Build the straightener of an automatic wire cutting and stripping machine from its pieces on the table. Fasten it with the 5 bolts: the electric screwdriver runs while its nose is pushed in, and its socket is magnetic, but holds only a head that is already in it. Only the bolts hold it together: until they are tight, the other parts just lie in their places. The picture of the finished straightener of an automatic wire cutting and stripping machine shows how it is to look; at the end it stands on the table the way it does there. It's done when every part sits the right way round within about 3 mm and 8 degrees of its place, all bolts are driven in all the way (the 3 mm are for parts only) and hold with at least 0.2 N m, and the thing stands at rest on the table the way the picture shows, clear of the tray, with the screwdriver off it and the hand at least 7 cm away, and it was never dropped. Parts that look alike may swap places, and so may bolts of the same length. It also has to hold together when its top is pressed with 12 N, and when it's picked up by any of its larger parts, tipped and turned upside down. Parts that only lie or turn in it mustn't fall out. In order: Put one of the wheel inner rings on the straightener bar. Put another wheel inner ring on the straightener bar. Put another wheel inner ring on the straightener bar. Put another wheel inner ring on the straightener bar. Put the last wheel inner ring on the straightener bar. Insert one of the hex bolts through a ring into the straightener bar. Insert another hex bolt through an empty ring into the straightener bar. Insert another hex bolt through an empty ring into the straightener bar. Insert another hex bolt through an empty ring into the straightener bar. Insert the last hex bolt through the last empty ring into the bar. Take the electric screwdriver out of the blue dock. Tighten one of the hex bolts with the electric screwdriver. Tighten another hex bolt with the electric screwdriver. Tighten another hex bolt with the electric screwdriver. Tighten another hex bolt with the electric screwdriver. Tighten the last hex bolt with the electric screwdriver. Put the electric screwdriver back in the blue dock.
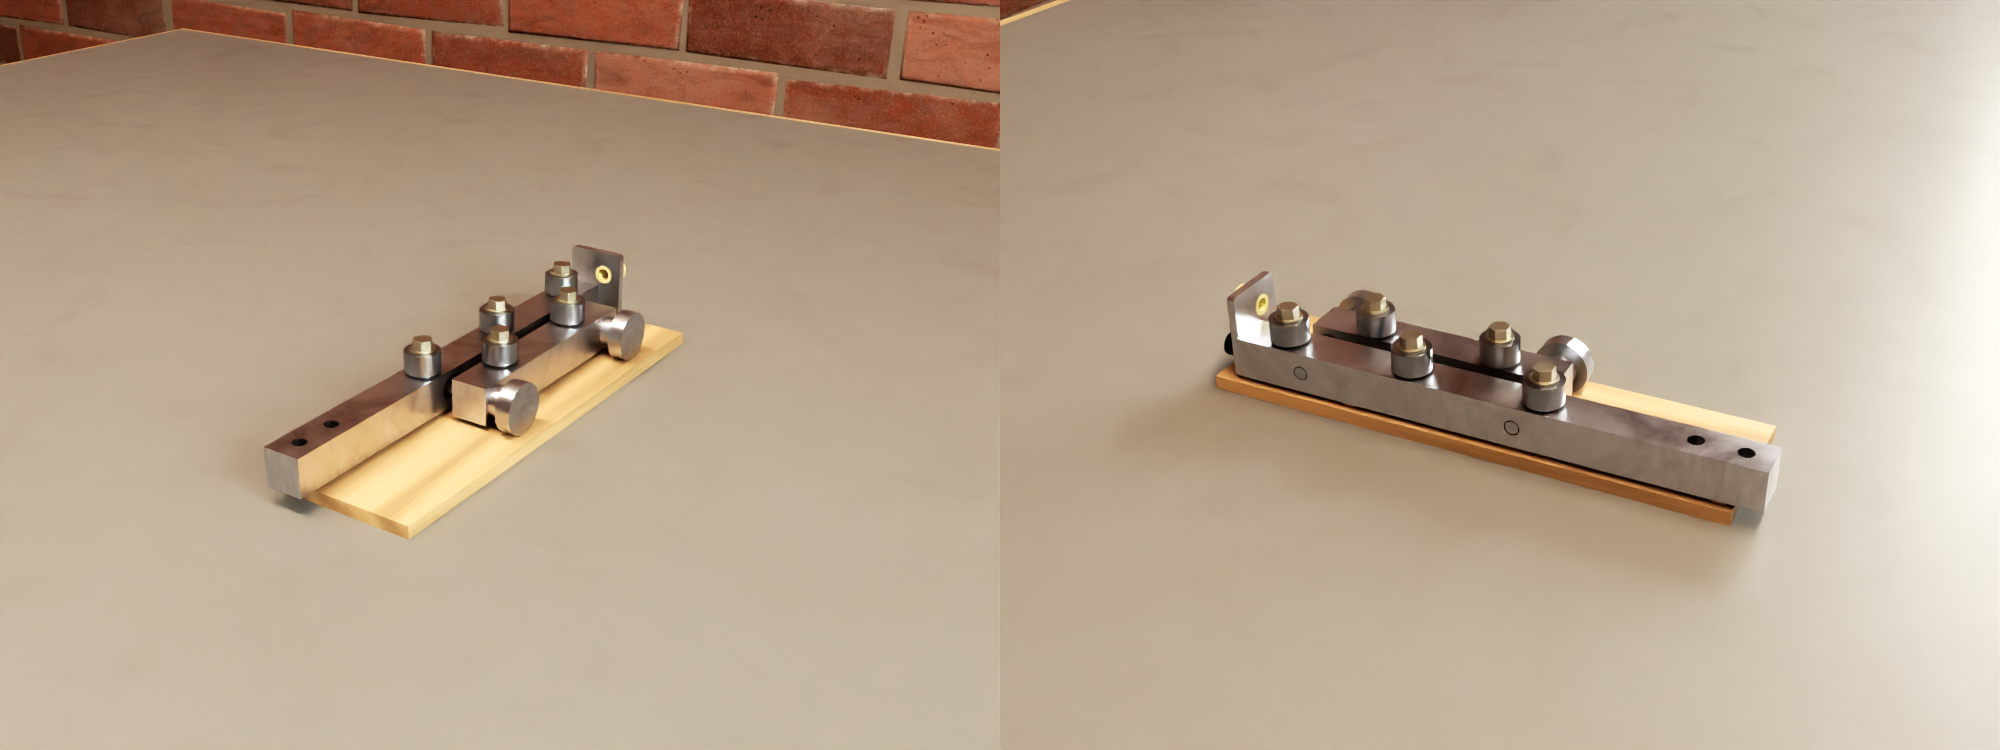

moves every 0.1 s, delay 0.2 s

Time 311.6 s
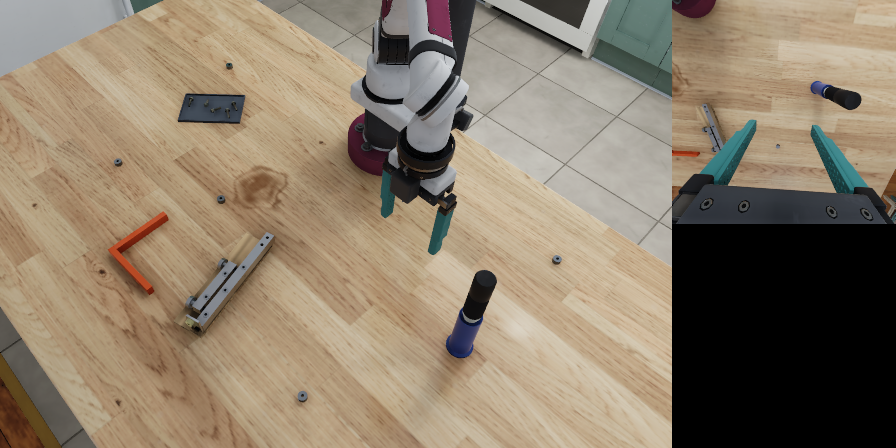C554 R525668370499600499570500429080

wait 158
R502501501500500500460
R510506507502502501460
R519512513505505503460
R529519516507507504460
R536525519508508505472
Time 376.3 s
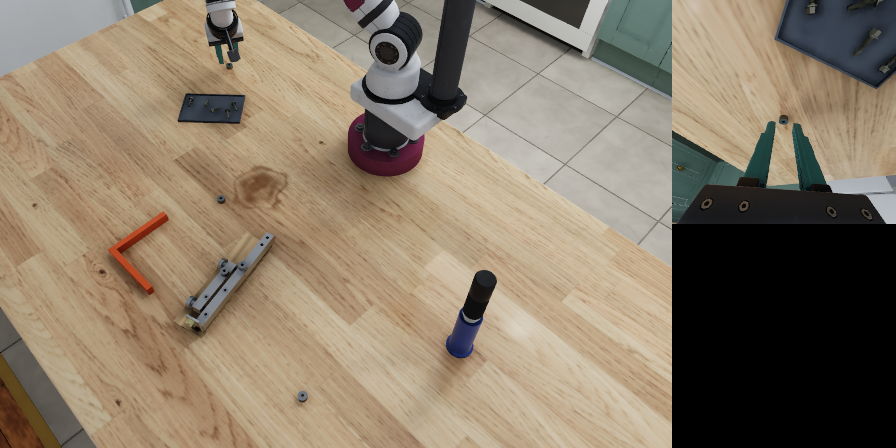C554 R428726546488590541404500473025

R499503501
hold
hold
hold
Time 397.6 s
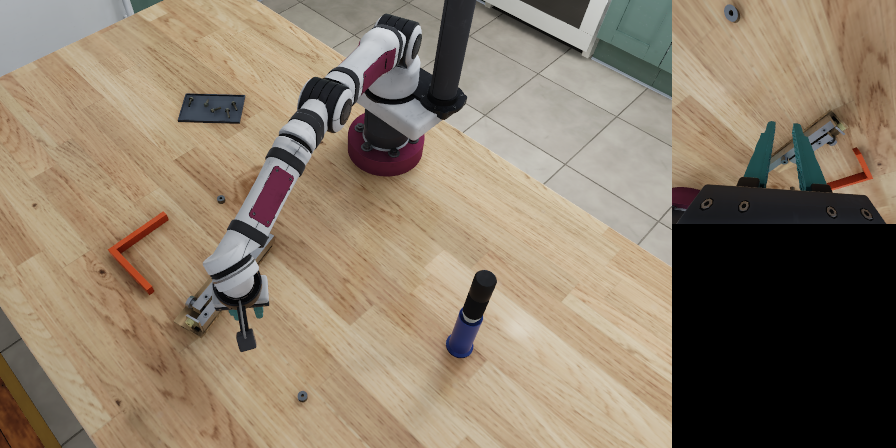C554 R462719360495598520401497489025

R531508454483508498500
R527514460485507499500
R521519469488506499500
R513520481491505499500
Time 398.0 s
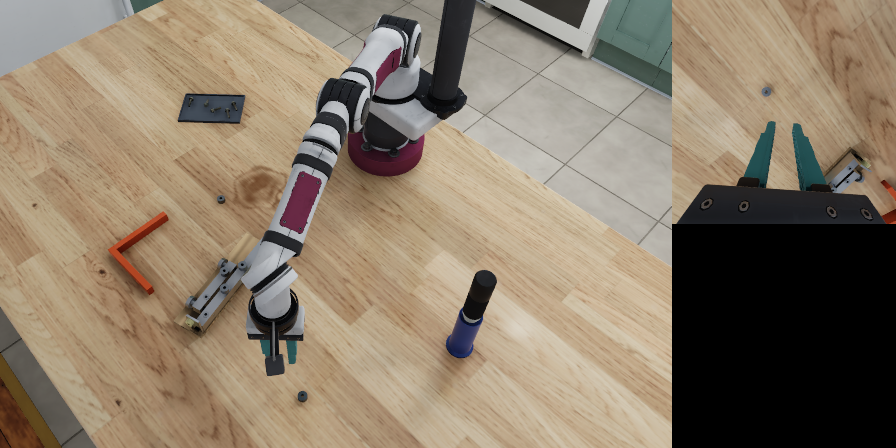C554 R477721341498600497400498502025

R506518491494503500500
R502512496
R500505498498500500500
hold
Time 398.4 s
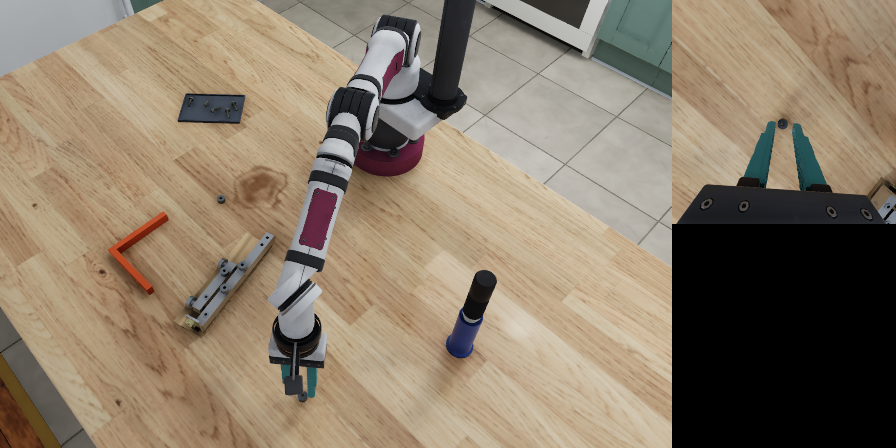C554 R484729332498599485400499509025

hold
hold
hold
hold
hold
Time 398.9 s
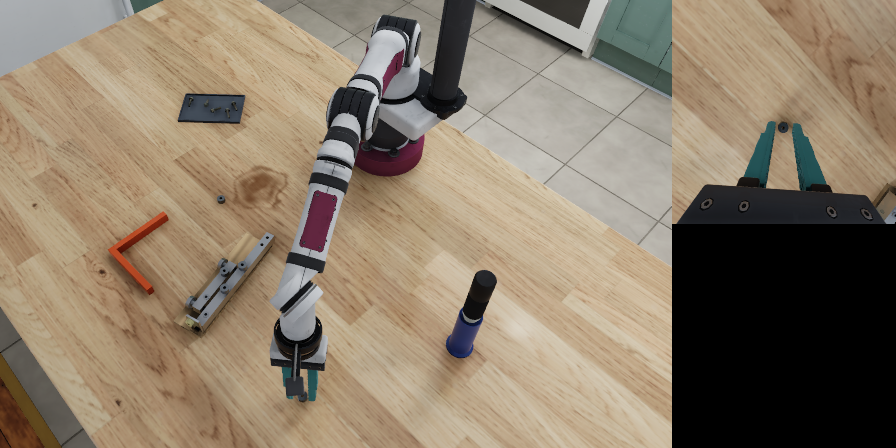C554 R484731332498599483400500509025

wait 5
R500502501
R500506501
R501508501
R501508500
R500505500500500500485
R500502500
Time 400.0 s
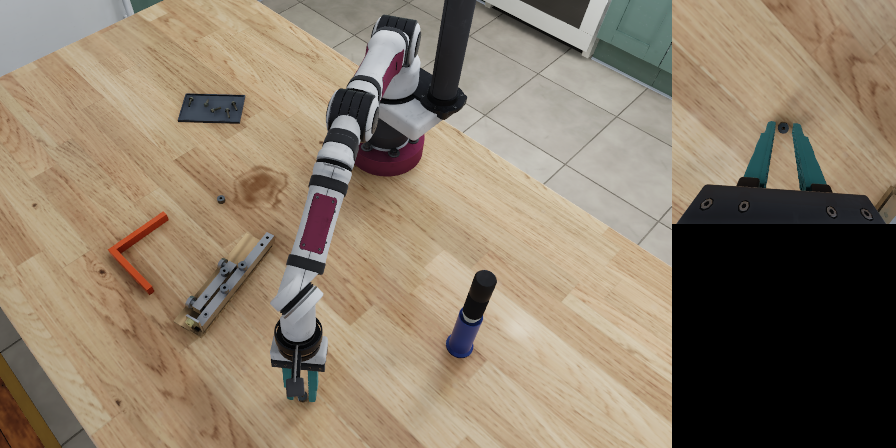C554 R484733332498599483400500509025

hold
hold
hold
hold
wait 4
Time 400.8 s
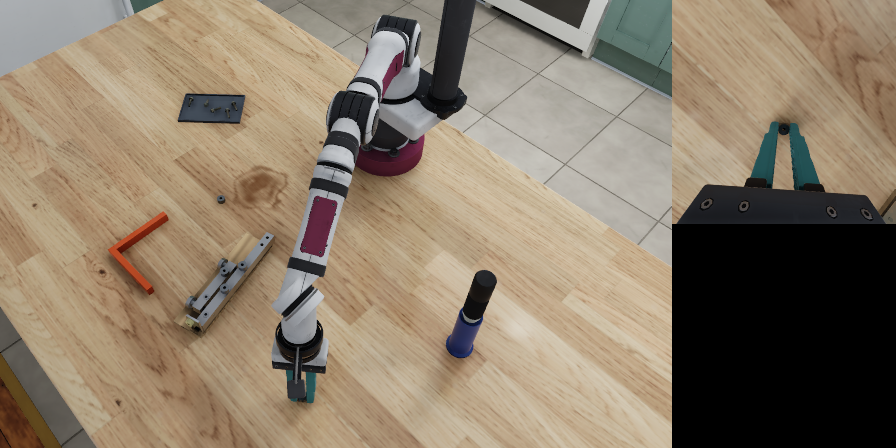C554 R484734332498599483400500509016

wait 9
R500500500
R500496500
R499491501
R496485503500501500500
R491480507
R482480515501502500500
R472482523501504500500
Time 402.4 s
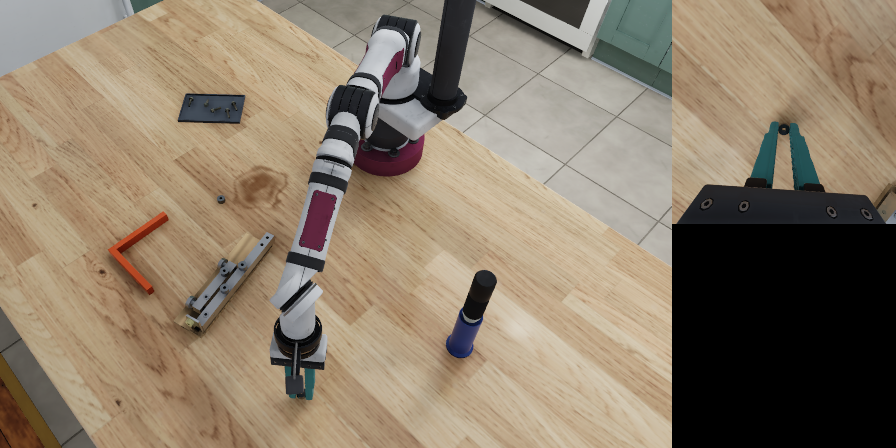C554 R483730333498598483400500510016

R466486528501504500500
R464490531501504500500
R462494532501505500500
R461496532501505500500
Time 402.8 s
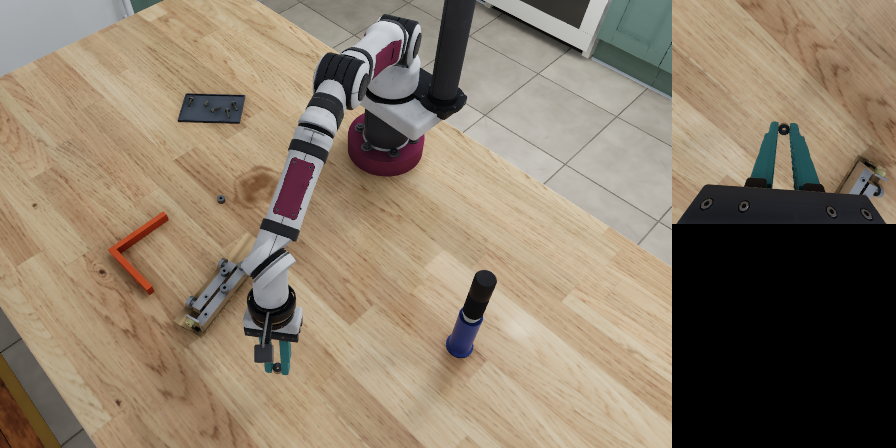C554 R472722341497598483401500514016

R461497531501504500500
R461498530501504500500
R464501528501504501500
R468503524500503501500
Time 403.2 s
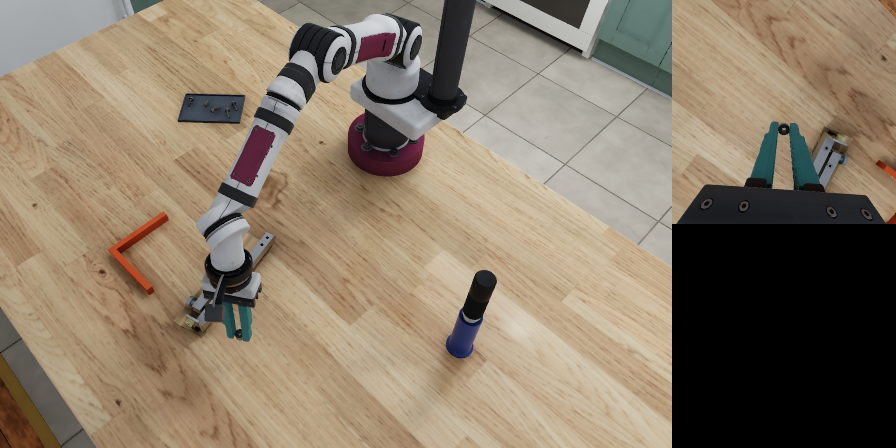C554 R455720355497599483402501521016

R476507518500503500500
R484510513
R491509508
R497508503
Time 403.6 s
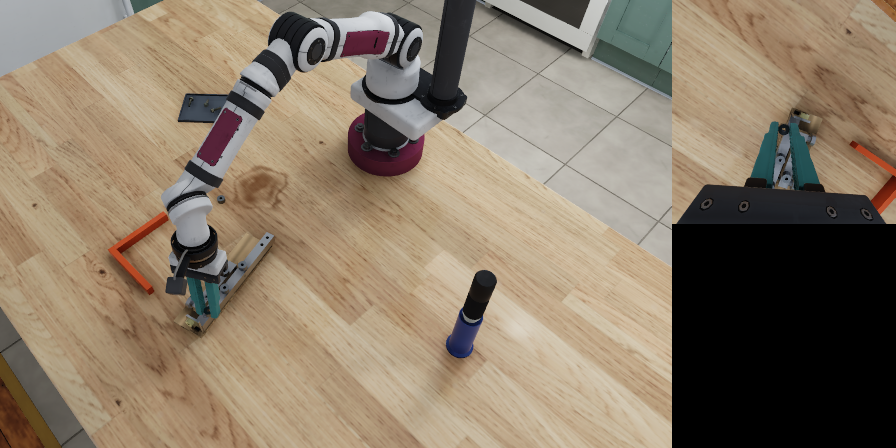C554 R441722365496599483403501526016

R500507500
R501505500
hold
hold
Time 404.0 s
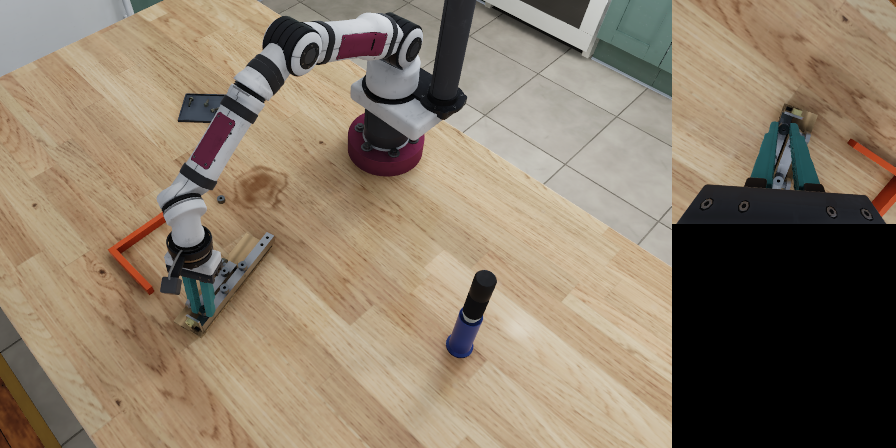C554 R439725367496599484404501526016

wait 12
R500501500
R499502499
R499503499
R500503500
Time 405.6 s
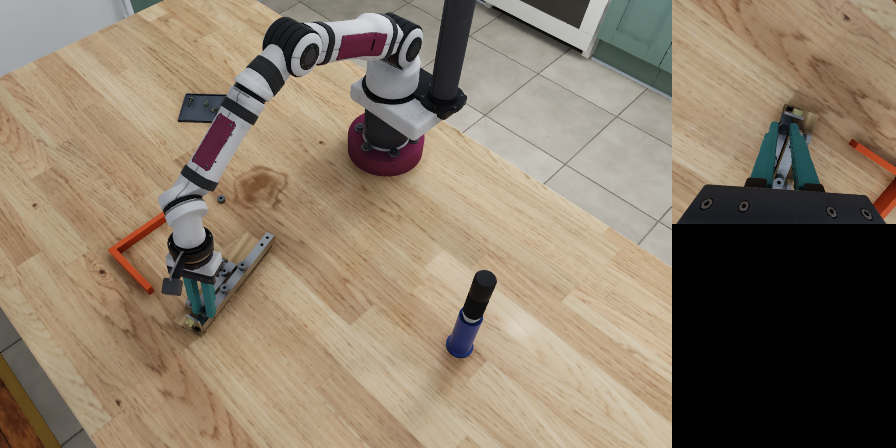C554 R439726367496599484404500526016

hold
R500501500
R500501500500500500515
R500501500500500500509
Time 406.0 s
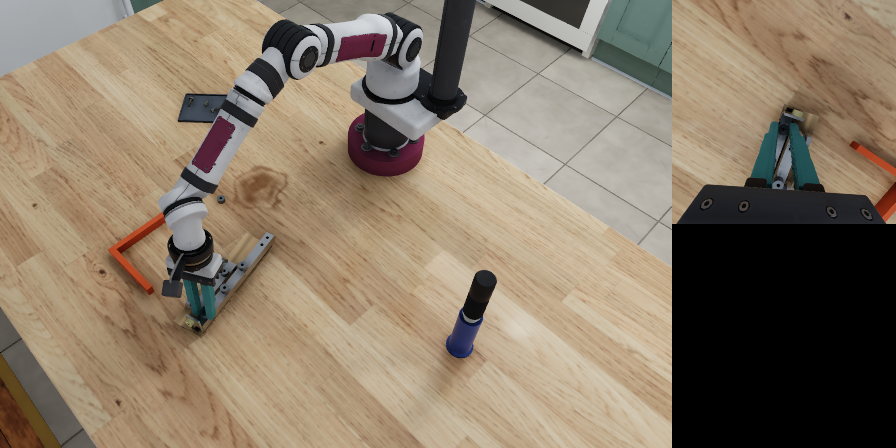C554 R439727367496599484404500526016

hold
hold
hold
hold
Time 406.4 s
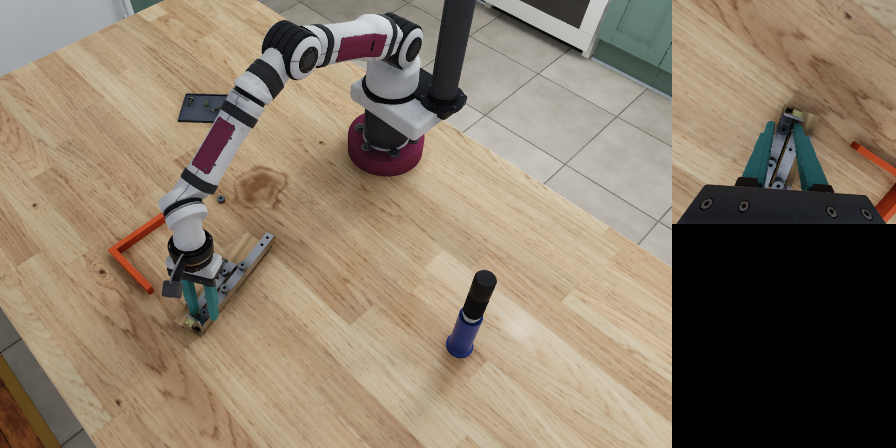C554 R439727367496599484404500526025

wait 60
R500497500
R500493500
R500489505501499500500
R500486515501496501500
R500486528502492501500
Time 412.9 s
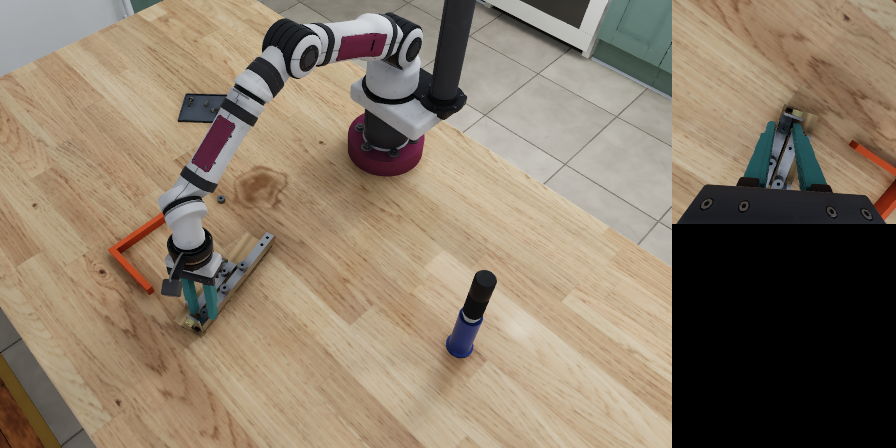C554 R439726367496599484404500526025

R499488542503489500500
R498492551504487500500
R498496555504486500500
R498499556505485500500
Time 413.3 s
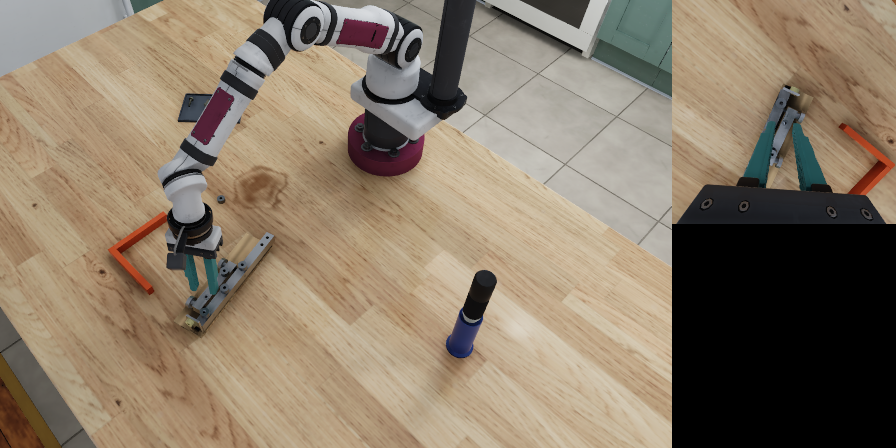C554 R439720379496599485401499516025

R498501555505484500500
R499503555505484500500
R500504554505485500500
R499506553505486500500
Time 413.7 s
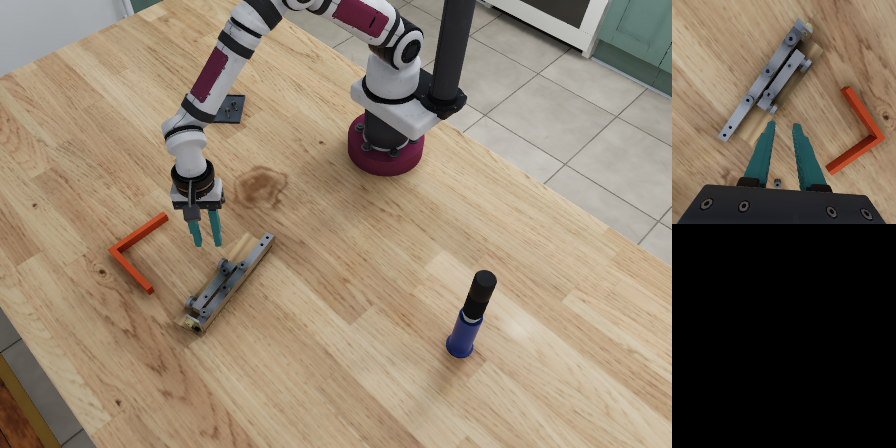C554 R437719403498599490400498493025

R498509553505486500500
R498512547505487500500
R498516538505489500500
R499519526504492501500
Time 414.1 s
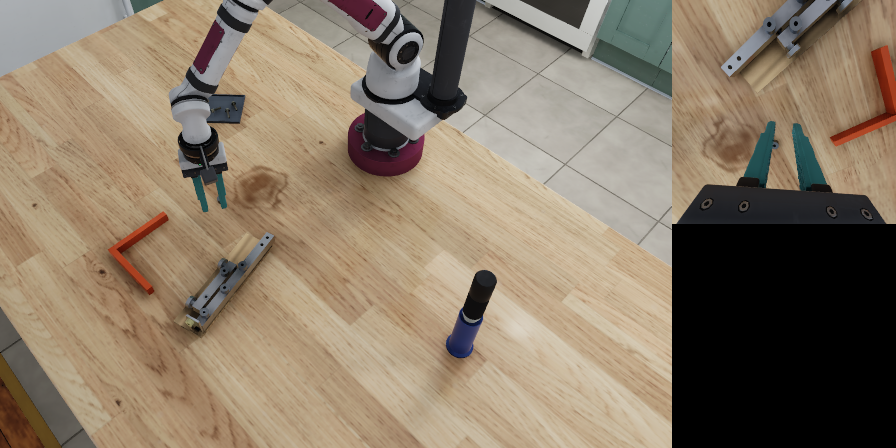C554 R437722426499600495404498471025

R500519513502495501500
R500514505
hold
R499501501501500500500
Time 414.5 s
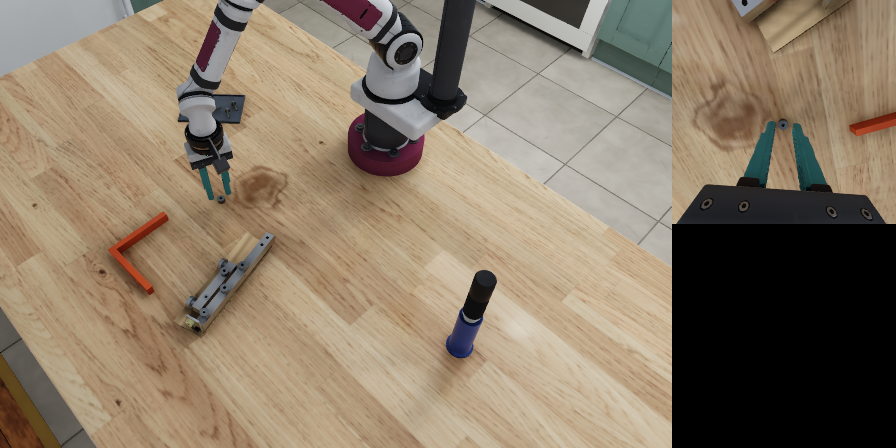C554 R436730437499600499409499459025

hold
R500500500
hold
hold
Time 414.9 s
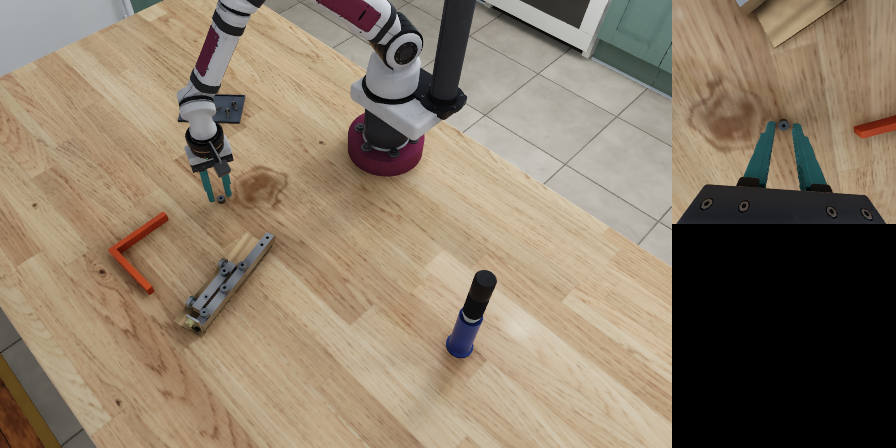C554 R436731438499600500409499459025

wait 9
R500504500
R500508501
R500508501
R500506500500500500484
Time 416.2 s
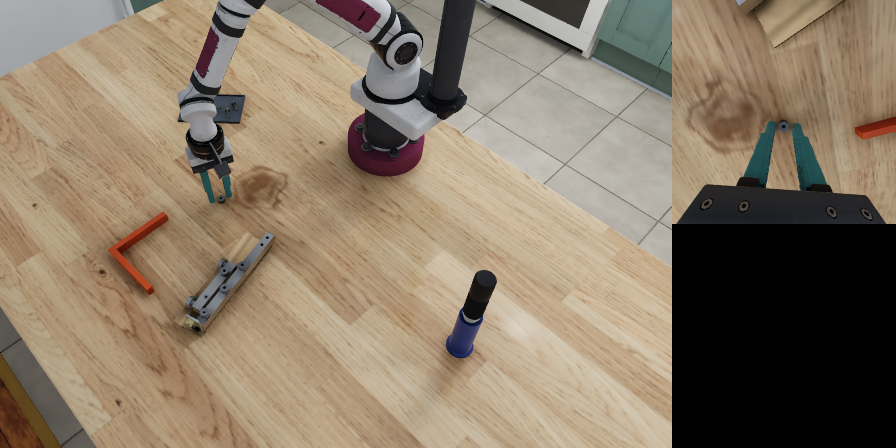C554 R436732438499600500409499459025

R500503500
hold
hold
R500500500
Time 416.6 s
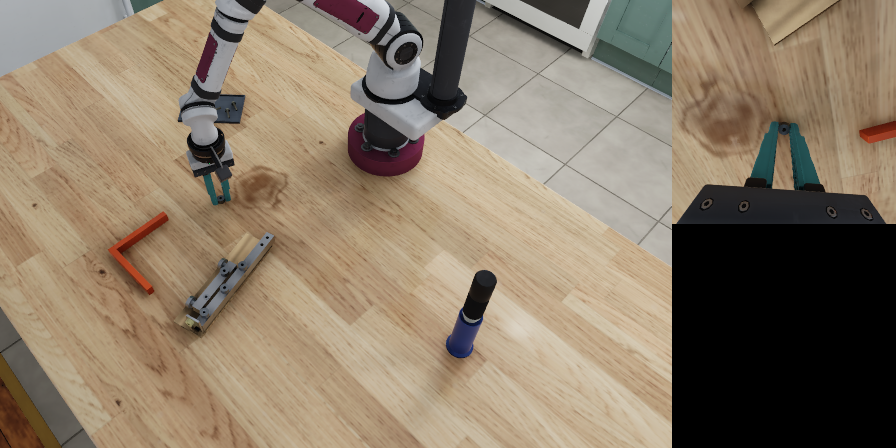C554 R436734438499600500409499459016

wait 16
R500496500
R500491499
R501484494500498500500
R501479486500495500500
R501480472500492499500
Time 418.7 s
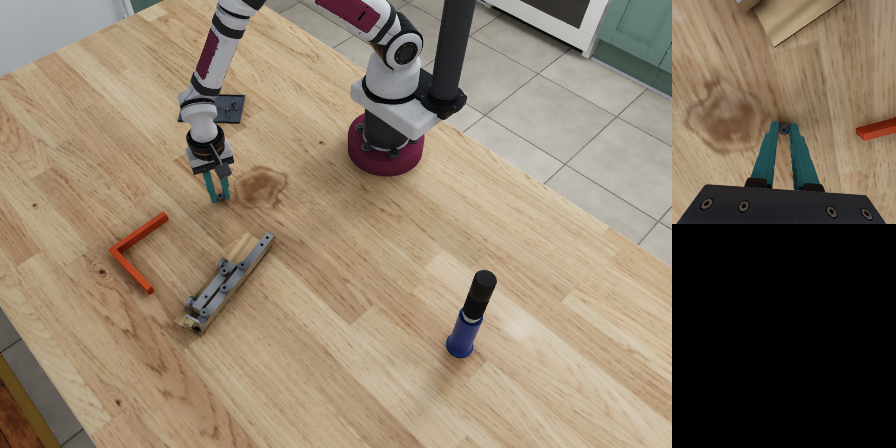C554 R436732438499600500409499458016

R501483460500490499500
R501488453499488500500
R502492450499487500500
R502495448499487499500
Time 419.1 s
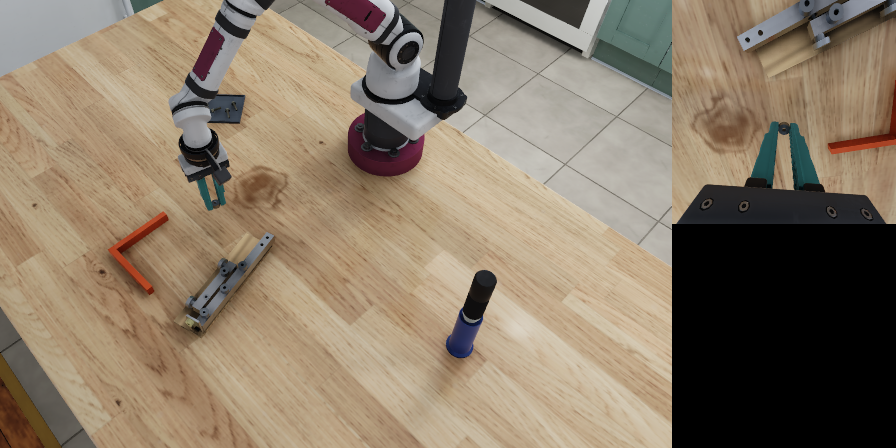C554 R437723424499600501415500447016

R502497447498487499500
R501498446498487500500
R500499446498488500500
R500501450499489500500
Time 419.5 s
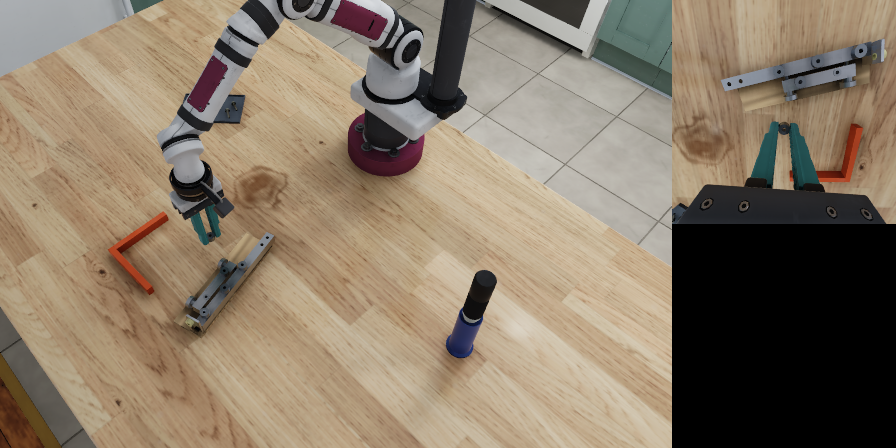C554 R438721401500600501427500431016

R500504456499490500500
R500507467498492500500
R500510476498494501500
R500510487
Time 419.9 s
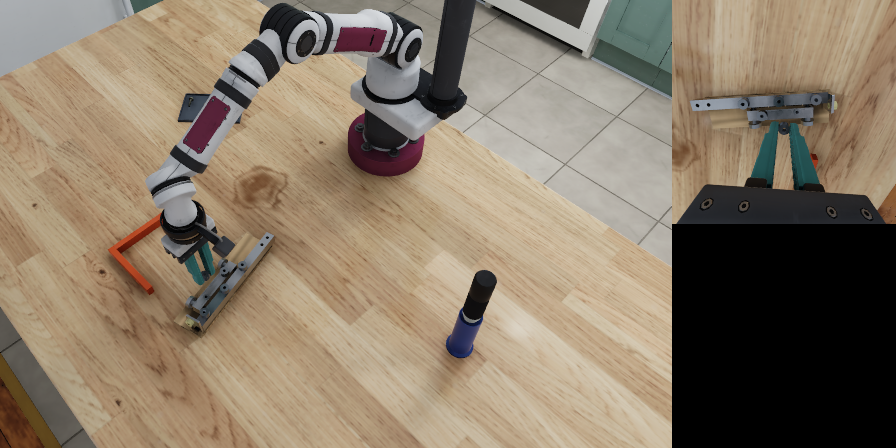C554 R438721381500600501439501421016

R500509496
R500507499
R499506499
hold
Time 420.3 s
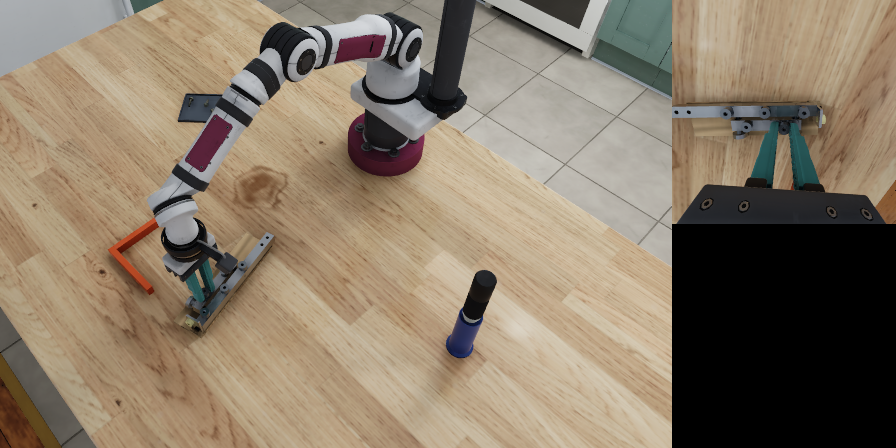C554 R438725376499600500442499418016

hold
hold
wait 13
R501501501
R501502501
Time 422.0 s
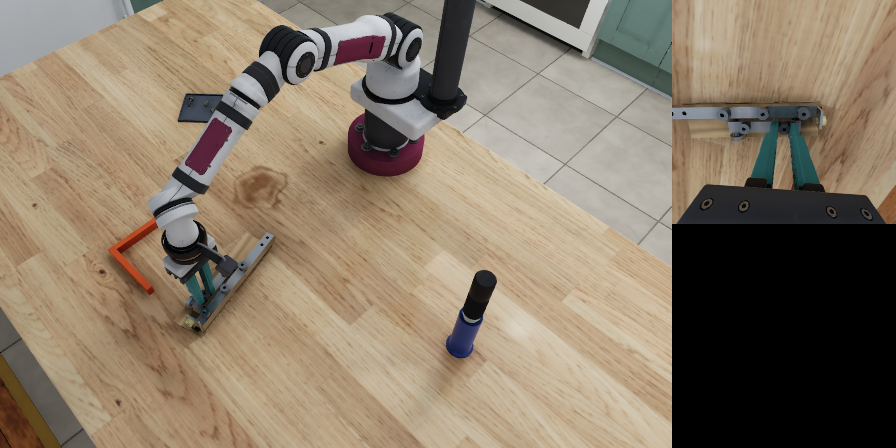C554 R438726376499600500442499419016

R500502500
R500502500
R500502500
R500501500500500500514
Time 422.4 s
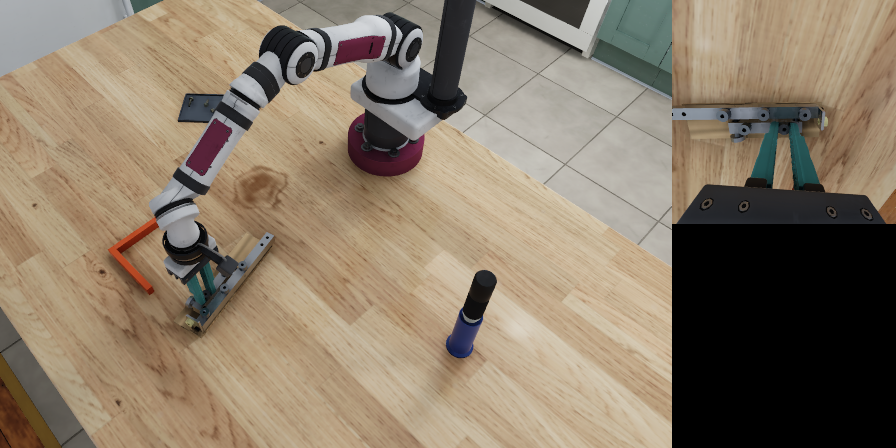C554 R438727376499600500442499419016

R500501500500500500509
hold
hold
hold
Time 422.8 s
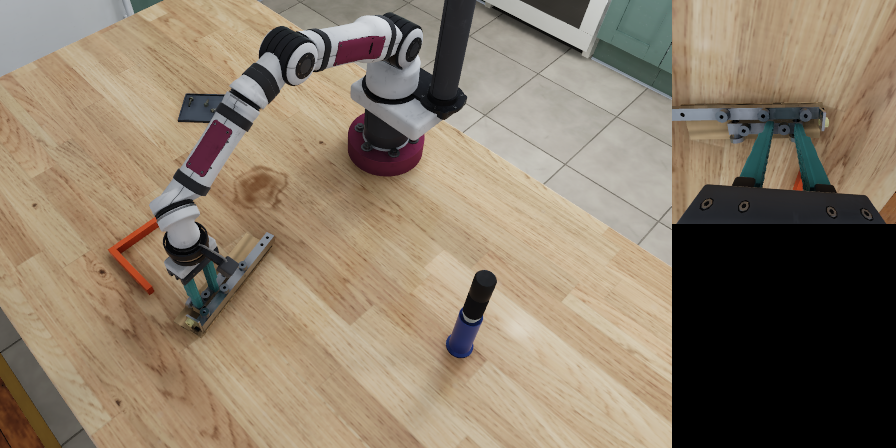C554 R438728376499600500442499419027

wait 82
R500497500
R500492500
R499489505500502500500
R498487515500506499500
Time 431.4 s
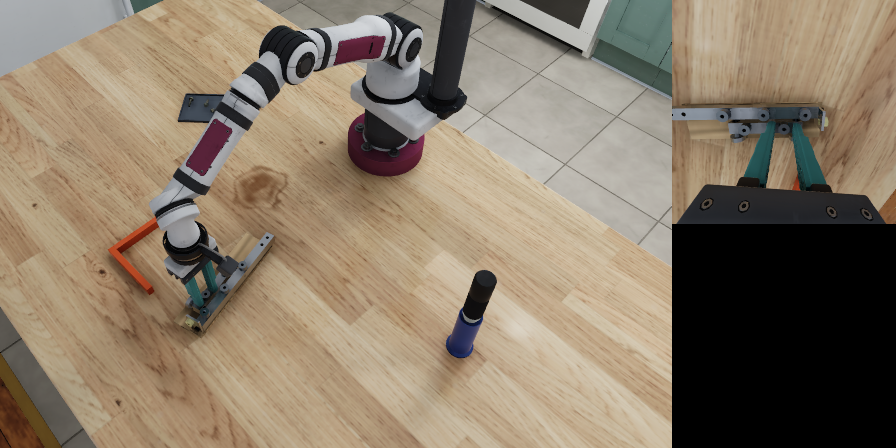C554 R438727376499600500442499419025

R497487527501511499492
R496490539502515500500
R495493545502517500500
R495495546502518500500
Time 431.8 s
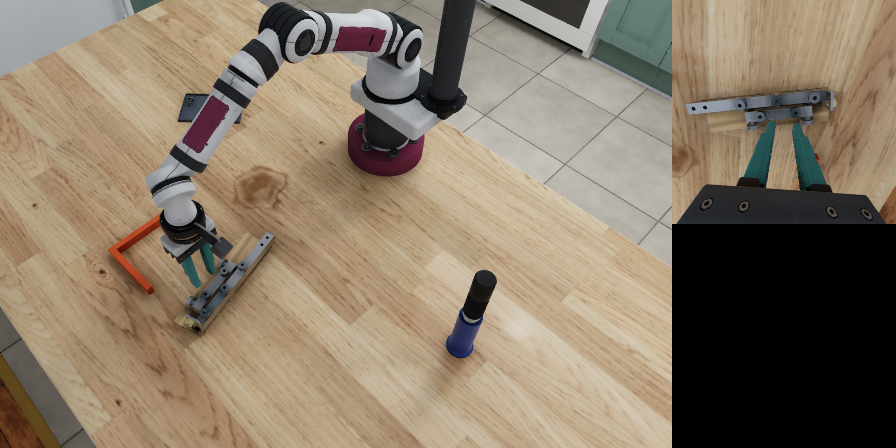C554 R437721385500600500433500426025

R495496546503518499500
R494496546503518499500
R493497545502518500500
R495498545502518500500
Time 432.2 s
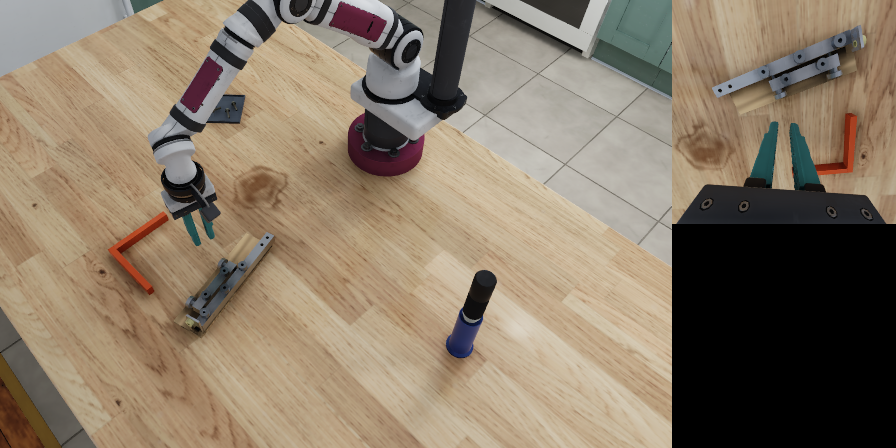C554 R435719405500600501416501446017

R496498545503519499500
R495499544503519499500
R494501544503518500500
R495501544503518500500
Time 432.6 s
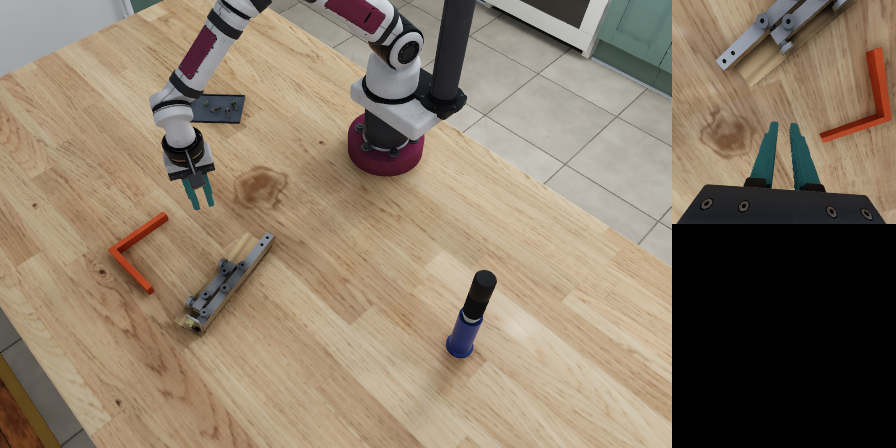C554 R432718422501600503405502468017

R496500544502518500500
R495500543502518500500
R495501543503518500500
R496502543503518499500
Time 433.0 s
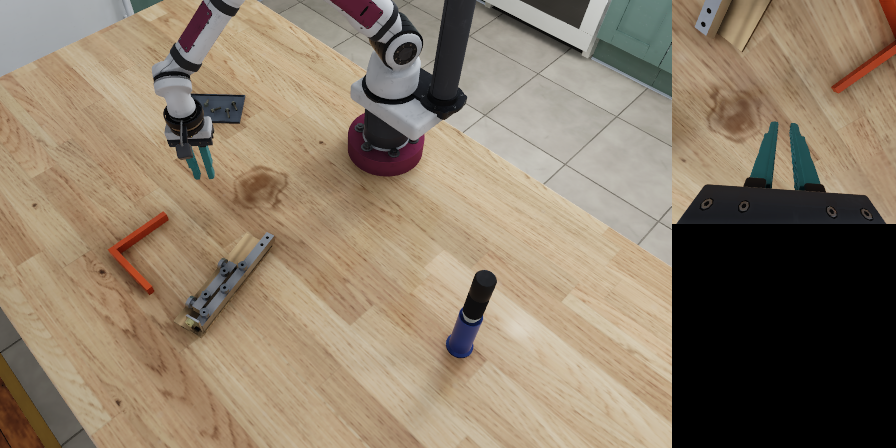C554 R430718443502600504400502499017

R496502542502518499500
R495502543502519500500
R495502544503519500500
R496503545503518500500
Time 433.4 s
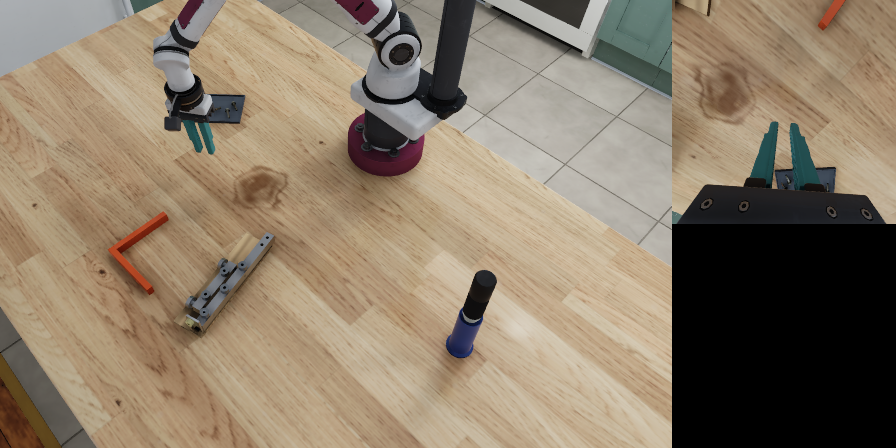C554 R427719462504600505403503526017

R496504545502518500500
R496505545502518500500
R494506545503518500500
R493508545503518500500
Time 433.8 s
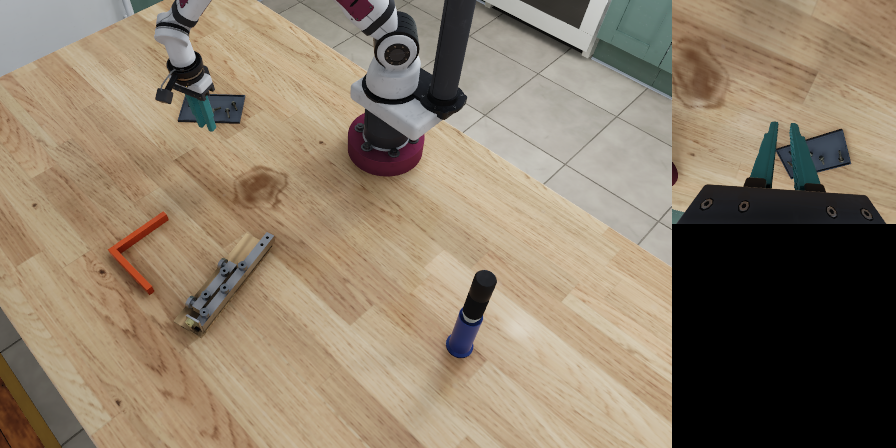C554 R425720481506600505414502552017

R494510543502516500500
R496513537502513500500
R498515527502510500500
R498515515502507501500
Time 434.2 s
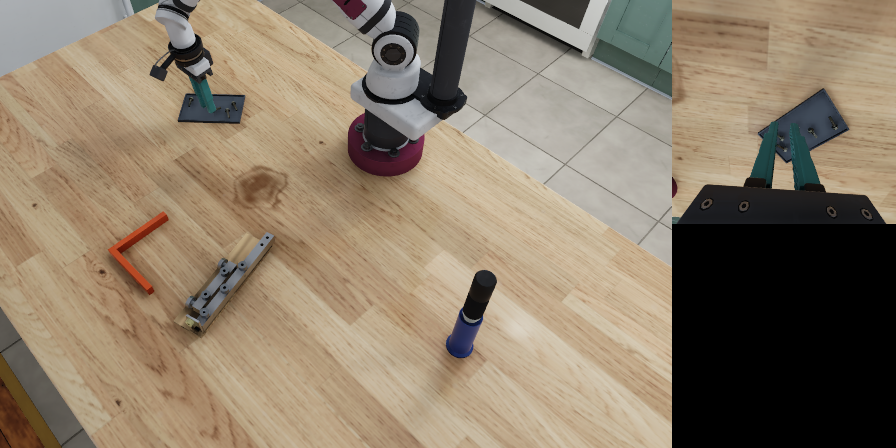C554 R423724500508600505430502571017

R499512506
R500506502501501500500
hold
hold
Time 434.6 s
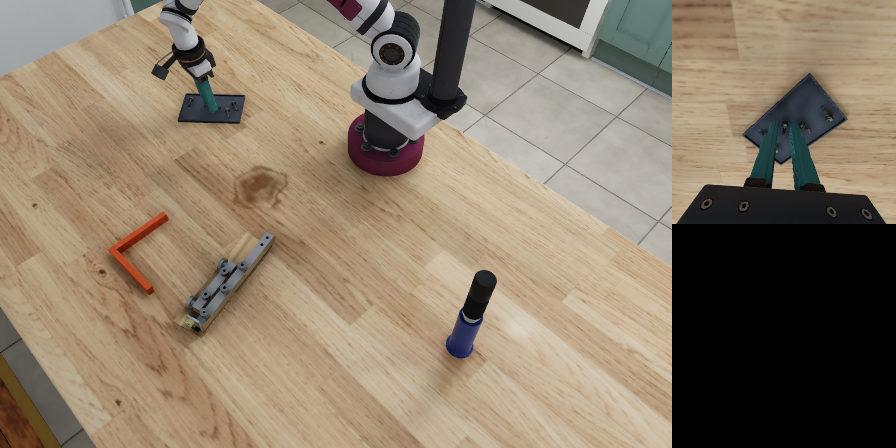C554 R422730505508599506436500577017

hold
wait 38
R499503500
R499508500
R499509500
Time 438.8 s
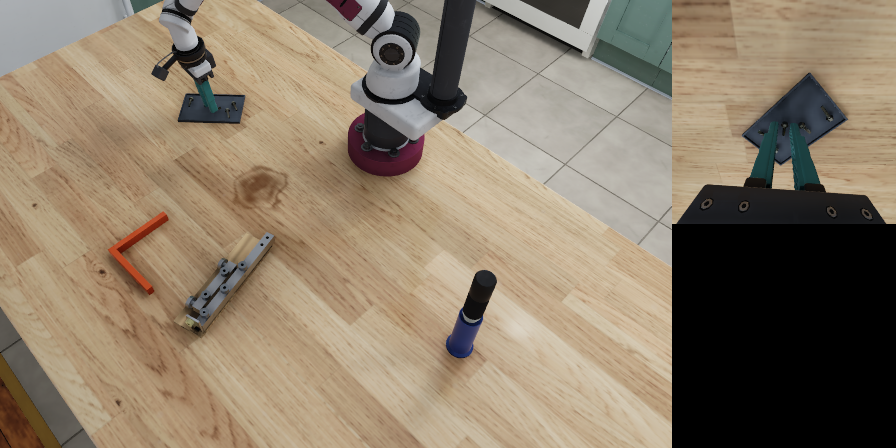C554 R422730505508599507436500577017

R500507500500500500490
R500505500
hold
hold
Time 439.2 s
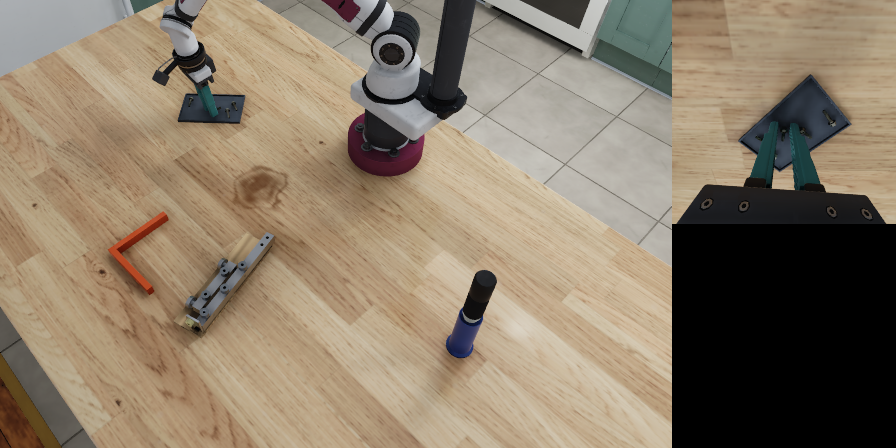C554 R422733505509599507436500577017

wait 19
R501500500
R501496500
R500491499499500501500
R501485491497499502500
R502482481494497503500
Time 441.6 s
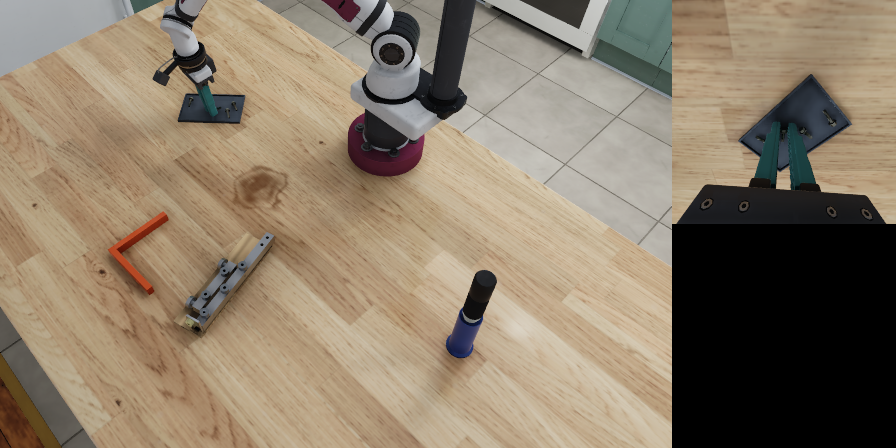C554 R422733505508599507436500577011

R504482467491495504500
R505484455488494506500
R505487447486493507500
R506489444485493507500
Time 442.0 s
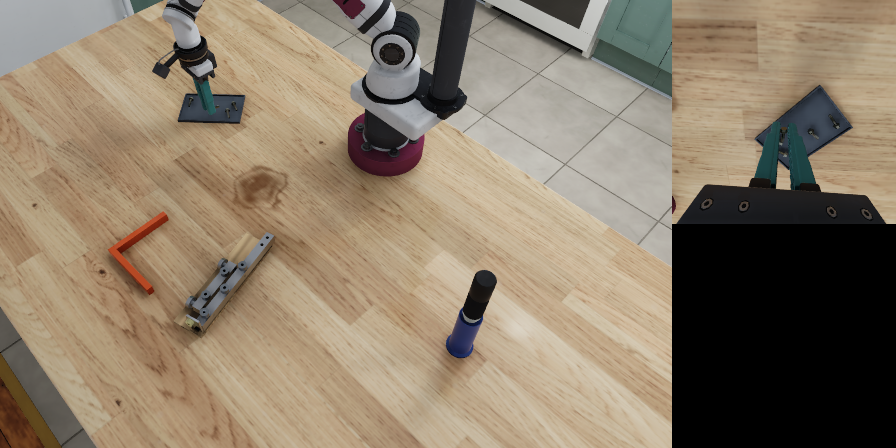C554 R423726497503600499433503574011

R505489444484493507500
R505490444484493508500
R504492444484492509500
R504493444484492508500
